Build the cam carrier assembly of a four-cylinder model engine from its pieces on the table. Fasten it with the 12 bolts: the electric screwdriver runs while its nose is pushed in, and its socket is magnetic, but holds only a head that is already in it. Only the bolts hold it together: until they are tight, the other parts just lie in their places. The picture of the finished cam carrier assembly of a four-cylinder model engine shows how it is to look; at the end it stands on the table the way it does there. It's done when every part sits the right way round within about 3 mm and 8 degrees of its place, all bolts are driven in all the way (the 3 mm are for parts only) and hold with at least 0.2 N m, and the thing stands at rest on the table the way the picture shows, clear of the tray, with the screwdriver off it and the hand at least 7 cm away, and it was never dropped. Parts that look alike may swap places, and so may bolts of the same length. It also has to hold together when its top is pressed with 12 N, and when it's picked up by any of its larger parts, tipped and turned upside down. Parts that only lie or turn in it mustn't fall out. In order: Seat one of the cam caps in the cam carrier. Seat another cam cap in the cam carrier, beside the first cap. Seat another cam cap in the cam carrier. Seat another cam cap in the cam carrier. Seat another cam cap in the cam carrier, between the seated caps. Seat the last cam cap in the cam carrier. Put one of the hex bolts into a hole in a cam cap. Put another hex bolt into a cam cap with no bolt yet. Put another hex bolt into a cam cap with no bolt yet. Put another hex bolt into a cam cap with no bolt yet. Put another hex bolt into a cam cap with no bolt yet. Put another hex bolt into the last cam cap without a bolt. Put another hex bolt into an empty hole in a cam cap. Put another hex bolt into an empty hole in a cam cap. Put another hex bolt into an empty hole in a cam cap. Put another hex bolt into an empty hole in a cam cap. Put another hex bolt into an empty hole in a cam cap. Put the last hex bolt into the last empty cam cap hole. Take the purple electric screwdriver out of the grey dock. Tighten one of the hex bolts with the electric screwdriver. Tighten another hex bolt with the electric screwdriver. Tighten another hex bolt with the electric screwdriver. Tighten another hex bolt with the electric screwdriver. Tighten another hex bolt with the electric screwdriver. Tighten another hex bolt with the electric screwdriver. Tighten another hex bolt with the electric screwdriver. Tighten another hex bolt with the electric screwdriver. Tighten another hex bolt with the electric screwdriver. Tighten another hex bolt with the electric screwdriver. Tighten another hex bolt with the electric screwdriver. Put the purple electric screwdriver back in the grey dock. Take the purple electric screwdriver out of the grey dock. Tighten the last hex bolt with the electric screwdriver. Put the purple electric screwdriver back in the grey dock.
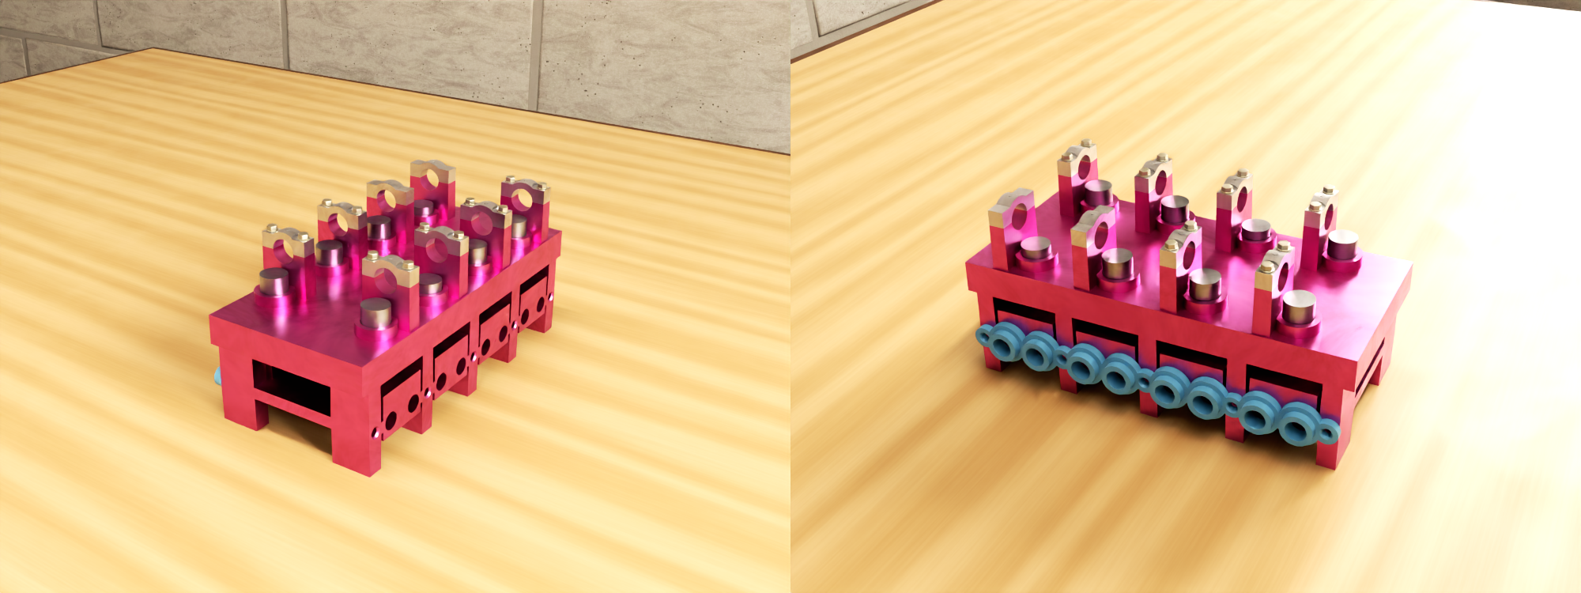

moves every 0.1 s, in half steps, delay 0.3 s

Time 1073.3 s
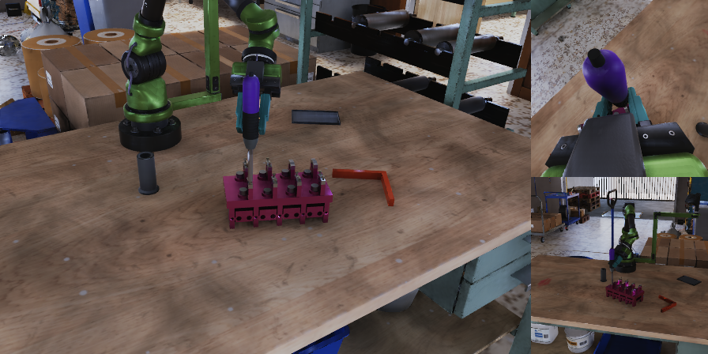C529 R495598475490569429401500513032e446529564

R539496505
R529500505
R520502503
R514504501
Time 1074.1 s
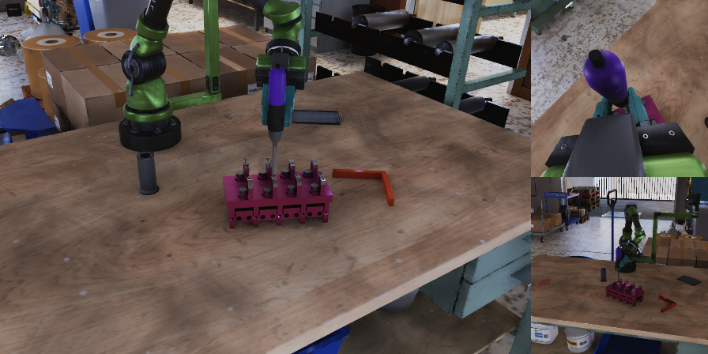C529 R506597477491569428401500513032e452532562

hold
hold
hold
hold
hold
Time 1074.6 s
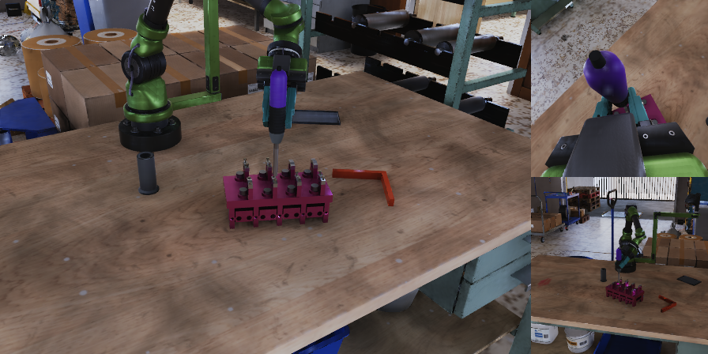C529 R506597477491569428401500513032e453532562

hold
hold
hold
hold
hold
R500498500
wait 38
R501500498
R502500497
R501502496
R500504497
R500504500
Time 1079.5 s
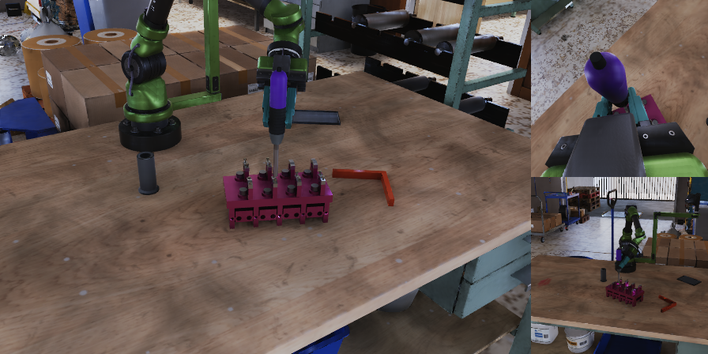C529 R507597477491569428401500513032e453532561

hold
R500500500
R500500500
R500502500
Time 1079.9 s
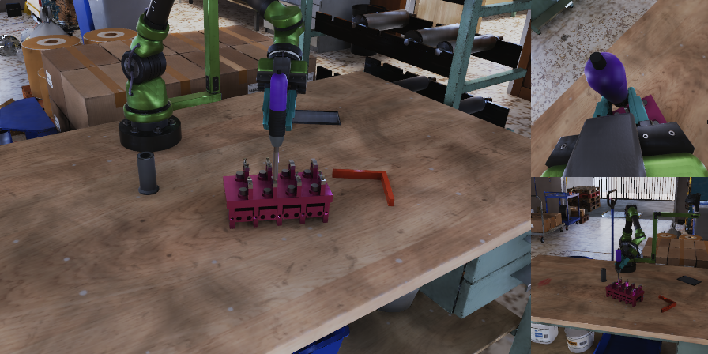C529 R507598476491569428401500513032e453532561

hold
R500500500
R500500500
hold
hold
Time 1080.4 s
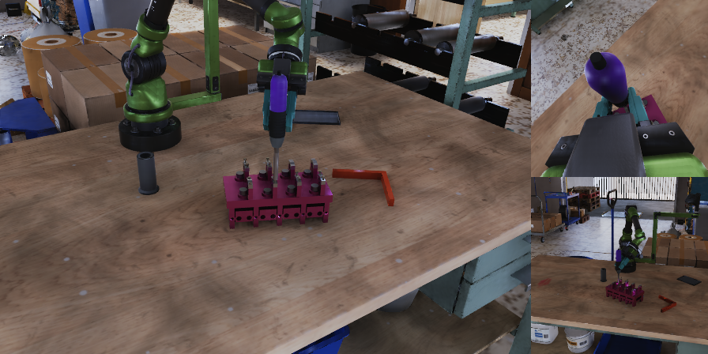C529 R507599476491569428401500513032e453532561

R500498500498500499500
hold
hold
hold
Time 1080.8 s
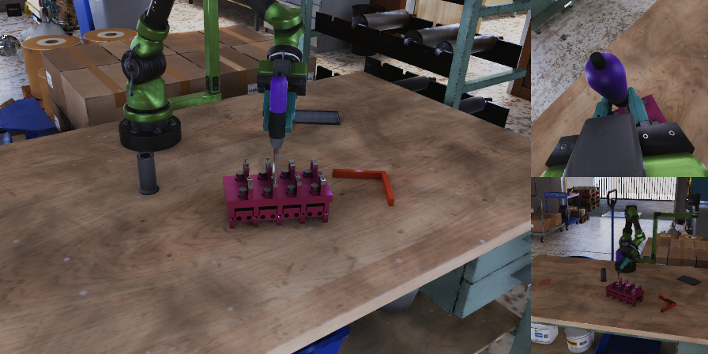C529 R507599476491569428401500513032e453532561

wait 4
R499498502
hold
hold
hold
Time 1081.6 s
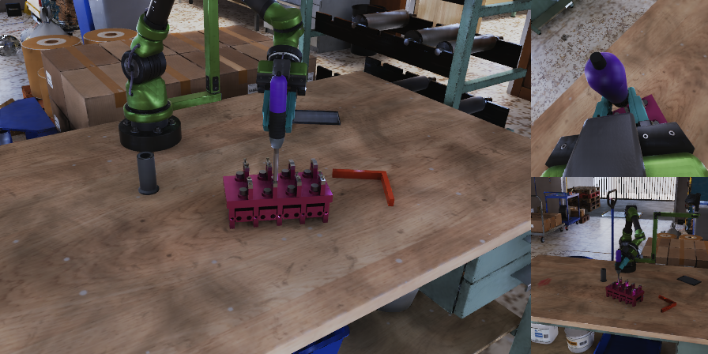C529 R507599476491569428401500513032e453532561

R500500500
hold
hold
hold
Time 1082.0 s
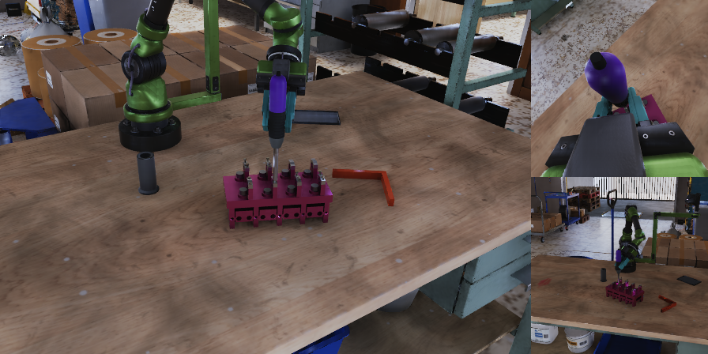C529 R506599477491569428401500513032e453532561

hold
hold
hold
hold
hold
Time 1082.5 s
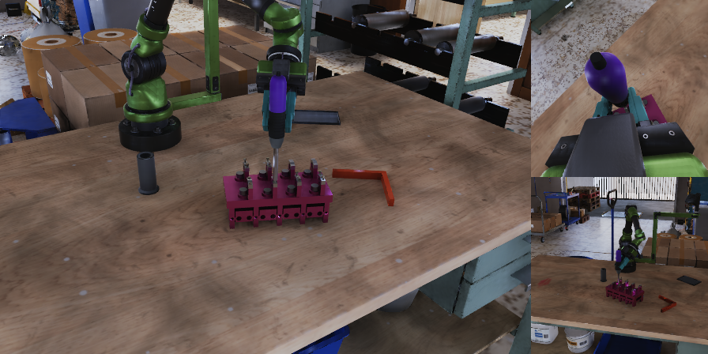C529 R506599477491569428401500513032e453532561

hold
hold
hold
hold
hold
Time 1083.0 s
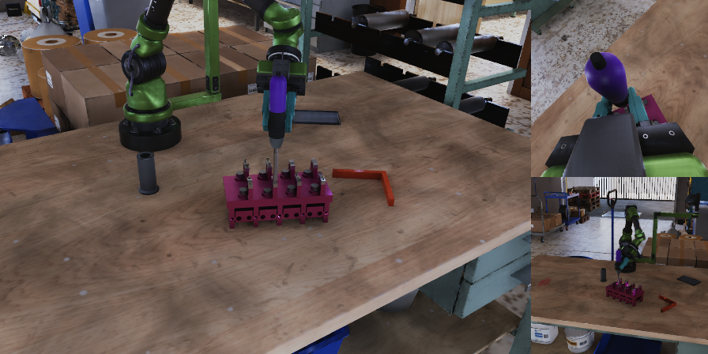C529 R506599477491569428401500513032e453532561

hold
hold
hold
hold
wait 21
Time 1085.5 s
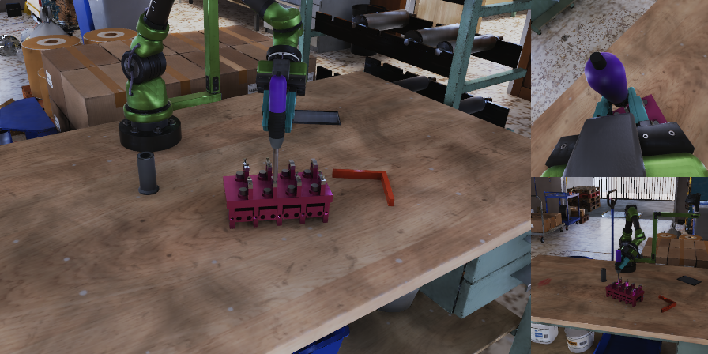C529 R506599477491569428401500513032e453532561

R500502500
R500504500
R500506500
R500508500
R500508500
R500508500
hold
R498508499
hold
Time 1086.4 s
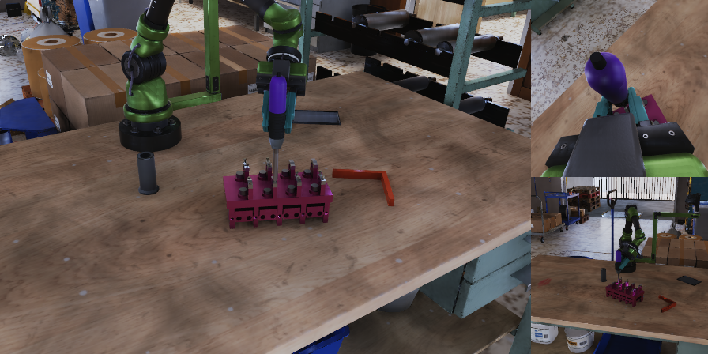C529 R506600477491569428401500513032e453532561

R498508499
hold
hold
hold
